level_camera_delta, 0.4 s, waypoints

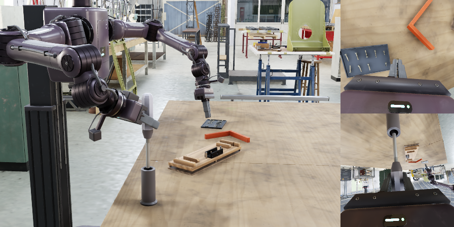R -55 280 1116, 63 50 60, -69 0 72, 29. L 167 440 1888, 15 95 -26, -46 -17 -87, 2. Base. Camera 1265, 0 22 97, 100 0 0

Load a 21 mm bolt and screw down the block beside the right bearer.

R521462558500501500471 L494490429460524459498 B500500500
